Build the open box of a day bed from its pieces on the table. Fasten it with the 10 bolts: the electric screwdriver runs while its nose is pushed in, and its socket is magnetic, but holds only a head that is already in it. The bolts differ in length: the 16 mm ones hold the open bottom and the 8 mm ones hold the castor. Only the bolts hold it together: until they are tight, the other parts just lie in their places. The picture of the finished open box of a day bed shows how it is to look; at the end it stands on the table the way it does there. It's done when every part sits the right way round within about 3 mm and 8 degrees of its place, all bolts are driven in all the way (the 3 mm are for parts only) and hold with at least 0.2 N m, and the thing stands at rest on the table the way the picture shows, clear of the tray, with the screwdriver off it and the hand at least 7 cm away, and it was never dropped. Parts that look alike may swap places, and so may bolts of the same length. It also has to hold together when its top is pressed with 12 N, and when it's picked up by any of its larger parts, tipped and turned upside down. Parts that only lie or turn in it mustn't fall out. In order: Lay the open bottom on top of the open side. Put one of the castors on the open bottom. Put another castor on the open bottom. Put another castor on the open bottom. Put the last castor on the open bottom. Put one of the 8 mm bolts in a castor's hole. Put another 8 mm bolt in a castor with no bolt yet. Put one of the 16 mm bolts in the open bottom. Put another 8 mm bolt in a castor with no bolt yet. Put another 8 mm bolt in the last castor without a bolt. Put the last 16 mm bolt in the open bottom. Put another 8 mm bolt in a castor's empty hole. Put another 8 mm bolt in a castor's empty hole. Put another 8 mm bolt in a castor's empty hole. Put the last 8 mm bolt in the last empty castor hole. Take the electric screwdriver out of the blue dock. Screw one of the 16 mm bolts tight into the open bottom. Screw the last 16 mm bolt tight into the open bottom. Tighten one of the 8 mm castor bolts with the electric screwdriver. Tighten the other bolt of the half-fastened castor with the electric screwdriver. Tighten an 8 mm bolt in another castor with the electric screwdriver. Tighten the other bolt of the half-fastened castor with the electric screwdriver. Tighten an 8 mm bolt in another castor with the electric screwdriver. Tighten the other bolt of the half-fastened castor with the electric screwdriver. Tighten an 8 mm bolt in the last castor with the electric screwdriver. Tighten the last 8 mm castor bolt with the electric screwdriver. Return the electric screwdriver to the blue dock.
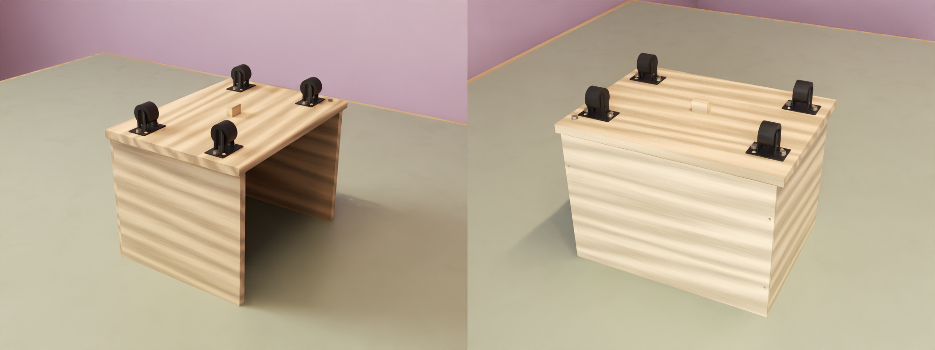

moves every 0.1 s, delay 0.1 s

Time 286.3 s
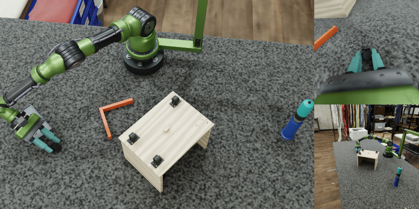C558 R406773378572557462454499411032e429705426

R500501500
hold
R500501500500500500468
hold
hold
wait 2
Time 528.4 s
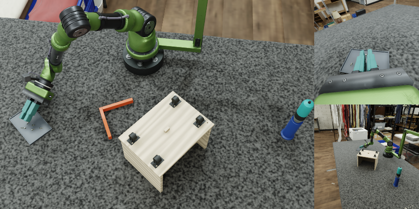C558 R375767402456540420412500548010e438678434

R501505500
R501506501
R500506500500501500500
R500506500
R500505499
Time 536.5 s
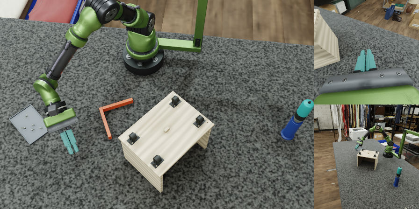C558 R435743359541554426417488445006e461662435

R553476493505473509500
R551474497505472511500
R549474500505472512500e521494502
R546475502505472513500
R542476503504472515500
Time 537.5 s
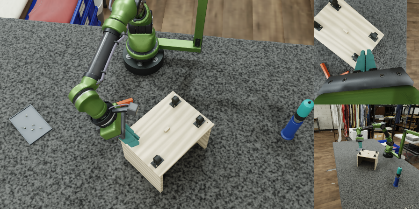C558 R484720357546588491512484402006e481658436

R526501498497476520500
R524502496496478521500
R522504494495479521500
R521507493495481519500
R517511493495485516500
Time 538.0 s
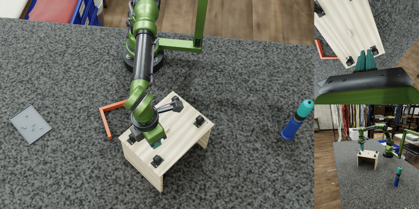C558 R498721356511599499557493418006e492660434

R511514493495489511500
R505516495497494506500
R501515497499498503500
R500510498
R500506499
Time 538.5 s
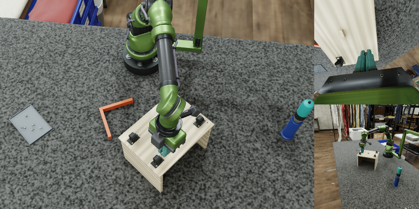C558 R503728353493600493571500429006e499662433

hold
hold
hold
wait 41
R499501500
R498503500
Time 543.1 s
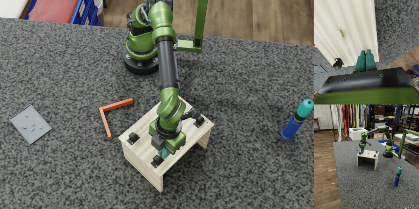C558 R503730353493600493571500429006e499662433

R498506499499499501500
R499505499
R500503500
R500502501
R500502500
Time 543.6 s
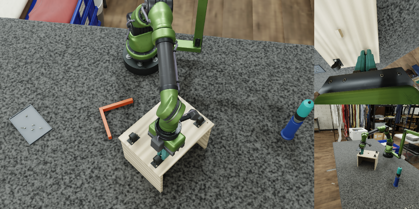C558 R502732352492599492571500430006e499662433

R500502500
R500503500
hold
R500501500
hold
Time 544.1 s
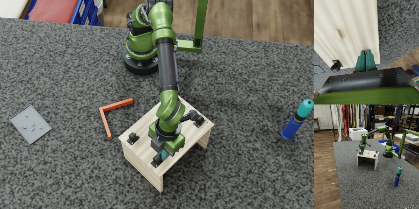C558 R502733352492599492571500430006e499662433

hold
hold
hold
hold
hold
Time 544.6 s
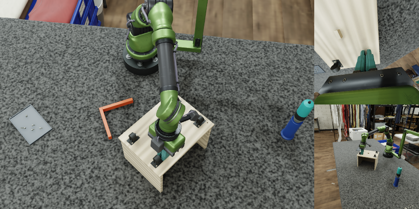C558 R502733352492599492571500430006e499662433

hold
hold
hold
R500501500
hold
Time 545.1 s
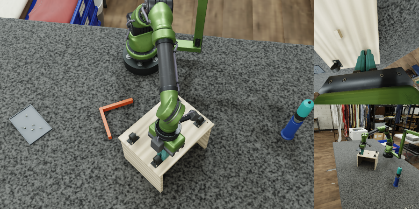C558 R502733352492599492571500430006e499662433

R500501500500500500514
R500501500500500500507
hold
hold
hold
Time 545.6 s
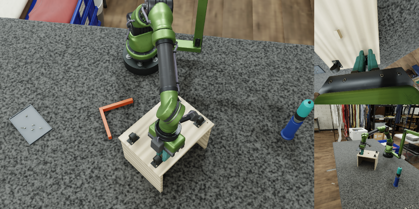C558 R502733352492599492571500430013e499662433

hold
hold
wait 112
R500499500
R500497500
R500493501
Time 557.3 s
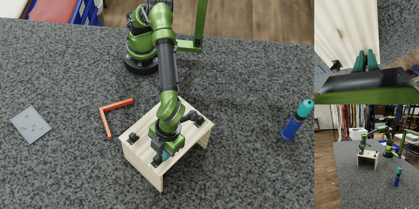C558 R502733352492599492571500430013e499662433

R502488502
R499482502500500501500
R492476502501499503500
R481476501502497506500
R468483500503495509500
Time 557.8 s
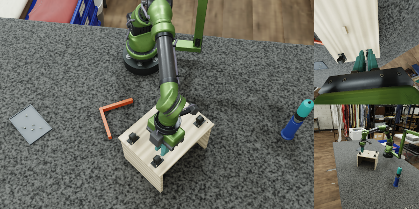C558 R500724353489599493572503431013e499661434

R457492500504494512500
R450499501505492515500
R445505502506491517500
R442510503508490516500
R441512504509489516513
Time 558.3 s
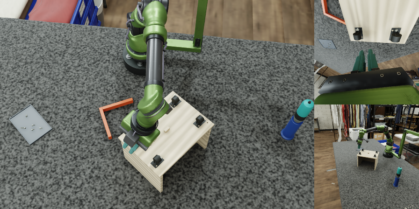C558 R475722354465594498577527443013e496662432

R440513506510489516500
R441514508512488515500
R442514511513487514500
R444514513515487514500
R445514514516487514500
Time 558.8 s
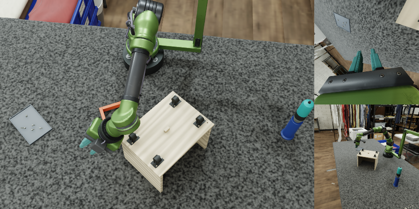C558 R443730358440580506575558470026e492664428

R447514514518486513500
R448514516520485511500
R449514518521484510500
R449515520523484510500
R451515521524484508500
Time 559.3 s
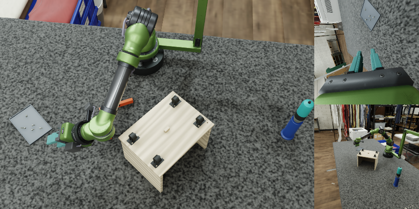C558 R414737367422561512562577515026e488668424

R455516522525483506500
R458516523526483505500
R462517524527484504500
R465518524527484503500
R467518524527484501500
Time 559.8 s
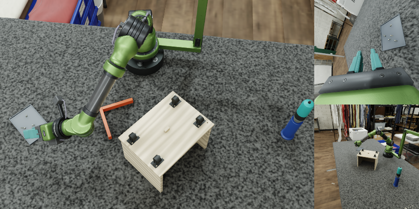C558 R391746379412546513542562566026e482673419

R471519524527485499500
R475520525527485498500
R479522525526486497500
R482522524523487497500
R487522520519489497500
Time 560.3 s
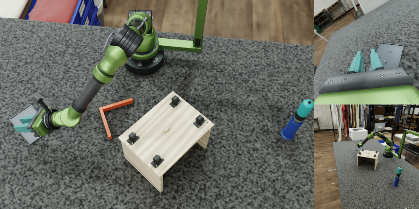C558 R376757392410543510520519596026e477678416

R492520515514492497500
R495517509509496498500
R498512504504498499500
R500506501
hold
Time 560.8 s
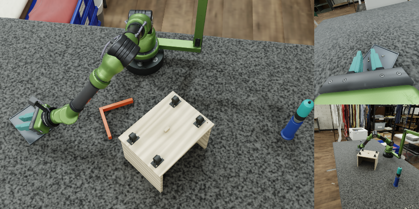C558 R373766398411544508509500600026e474684412

R500501500
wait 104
R500500500500500500484
hold
R500501500
R500503500
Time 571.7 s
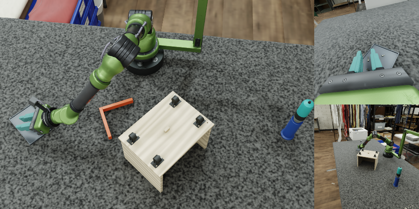C558 R373766398411544508510500600025e474684412

R500504500
R499505500
R500506500
R500506500
R500506499
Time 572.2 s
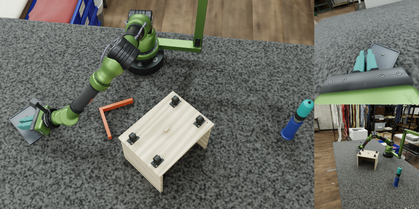C558 R373769398411544509510500600010e474686411

R500506500
R500506500
R500505500
R500503500
hold
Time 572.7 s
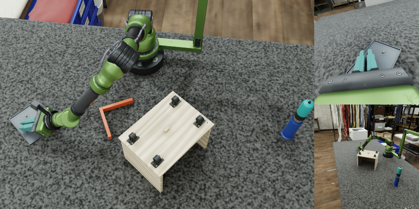C558 R373772398411544508510500600010e473689410

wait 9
R500500500500500500490
hold
hold
hold
hold
hold
hold
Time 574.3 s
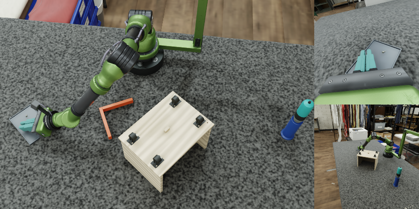C558 R373772398411544508510500600006e473689410

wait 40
R501498500
R502496499499500500500
R505491494496501500500
R509486488491502501500
R516480480485504501500
R523476474480507501500
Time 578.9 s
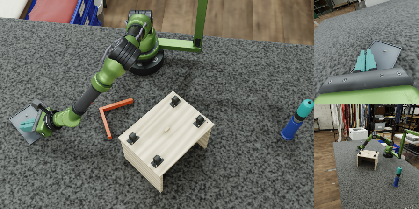C558 R375768395411544507511507599006e475686411

R528474469476508501500
R532475467473509501500
R535475468472510500500
R537475470472510499500
R538474472472510498500
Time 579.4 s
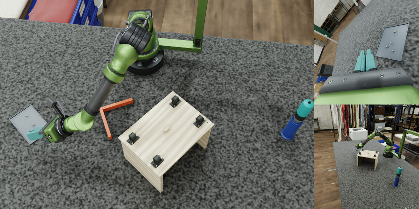C558 R391755380411545500525549583006e484676417

R539474474473511497500
R542475477474511496500
R544476479474511495500
R543476481475511494500
R543475482476512493500
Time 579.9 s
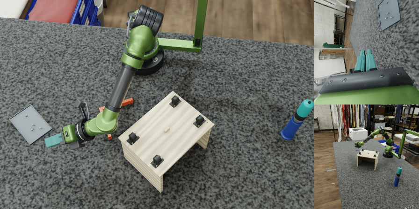C558 R413741366413549494542580543006e492667425

R545474484477512493500
R547475485478512492500
R547478488478512492500
R548482491479513491500
R550486493480513490500
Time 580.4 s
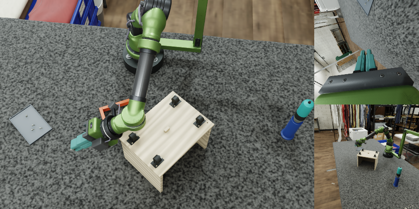C558 R438728358419558489558581495006e498662433

R553489495481514489500
R554492498482514489500
R555494500483514488500
R555496502484514488500
R555498504485515487500
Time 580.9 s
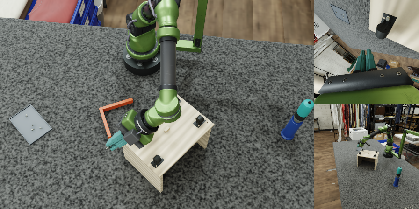C558 R467722356429569487566559453006e504660438

R555498508486515487500
R555498511488514487500
R555498513490514487500
R555498515491515487500
R555499518492515487500
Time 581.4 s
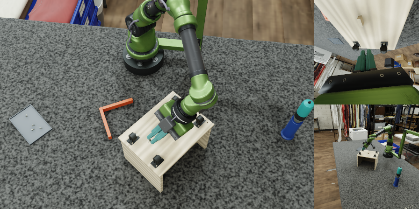C558 R497721361444581486560528425006e510660443

R554499521493514487500
R552500523495514488500e503497508
R550501524496514488500e499497504
R546504525497513488500
R540506524498512489500e498497504
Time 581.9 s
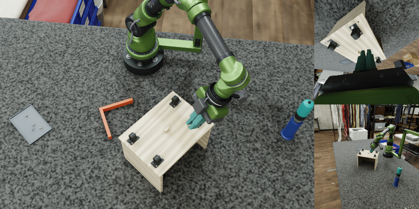C558 R526721372460591489541506409006e512658447

R531510520499509492500
R520512514500507494500
R511514507
R504513503500502498500
R501509500
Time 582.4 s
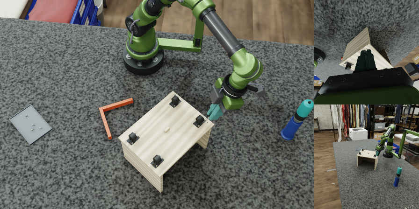C558 R540726381471595492527500404006e513658449

R500505500500500500500
hold
R500501500
hold
hold
hold
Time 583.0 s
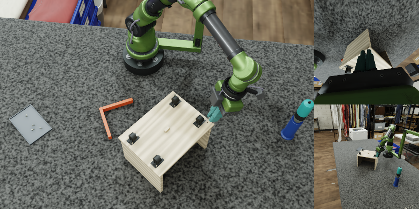C558 R540729382472596492526500403006e513658448

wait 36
R499501499
R498503498500500501500
R498505498
R499504499
R499503500
R500503500
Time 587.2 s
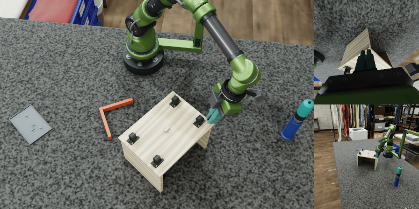C558 R540731381471595492526500403006e513659448

R501503500
R501503500
hold
hold
hold
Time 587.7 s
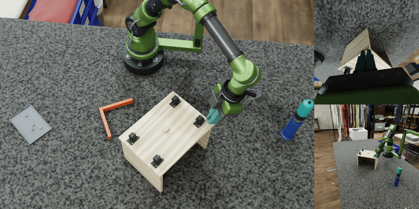C558 R540731381470595492526500403006e514659448

hold
hold
hold
hold
hold
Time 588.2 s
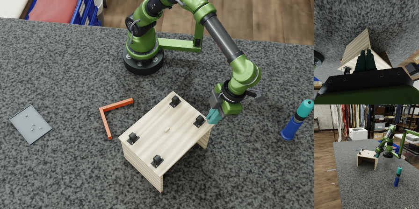C558 R540731381470595492526500403006e514659448

hold
hold
hold
R500501501
R500499501
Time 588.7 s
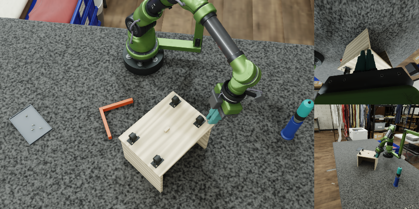C558 R540731381470595492526500403006e514659448

R500498501
R500498501
hold
hold
R500502500
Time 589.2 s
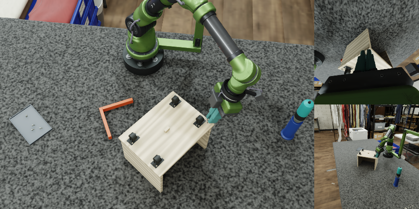C558 R540731381471595492526500403006e513658448

R500503500
hold
R500502500
hold
hold
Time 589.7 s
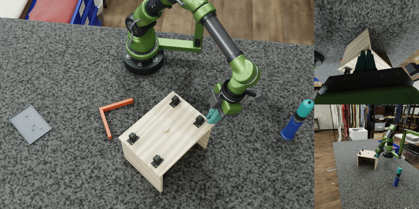C558 R540732381471595492526500403006e513658448

hold
hold
hold
hold
hold
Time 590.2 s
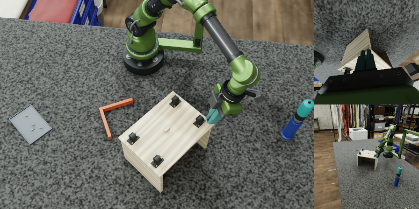C558 R540732381471595492526500403006e513659448

hold
hold
hold
R500501500
R500502500
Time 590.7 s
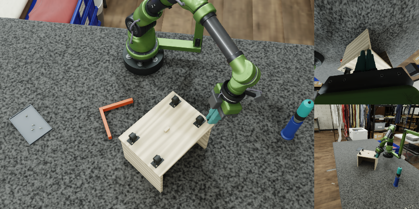C558 R540732381471595492526500403006e513659448

R500502501
R500502501500500500514
R500501501500500500504
hold
hold
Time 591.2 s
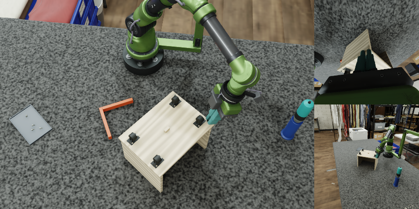C558 R540733381471595492526500404006e514659448

hold
hold
hold
hold
hold
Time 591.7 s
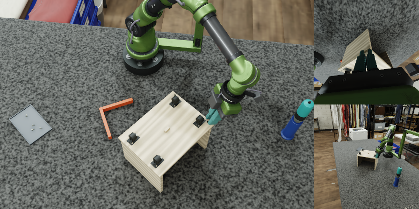C558 R540733382471595492526500403010e513658448

hold
hold
hold
hold
hold
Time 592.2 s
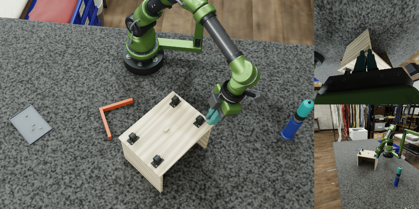C558 R540733382471595492526500403010e514658448

hold
hold
hold
hold
hold
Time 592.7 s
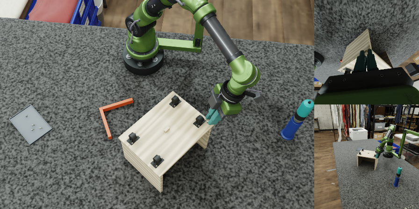C558 R540733382471595492526500403010e514658448

hold
hold
hold
hold
hold
